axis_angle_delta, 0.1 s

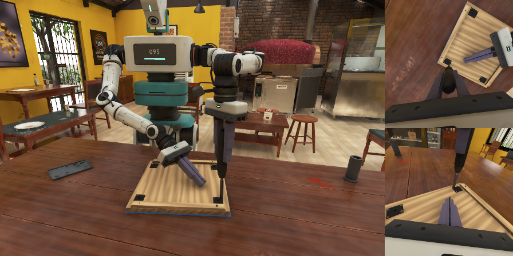R 528 254 32, 45 72 -53, 85 -53 0, 2. L 585 321 166, 4 1 -100, -77 -64 -4, 30. Base. Camera 1166 294 440, -94 -11 -31, -11 99 1

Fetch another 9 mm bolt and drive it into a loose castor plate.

right position: 0.0 -0.2 -1.2; rotation: -0.83 0.55 -0.10 1.5; gripper: 0.0
left position: 0.1 0.1 -0.5; rotation: 0.63 0.77 -0.09 0.3; gripper: 0.1
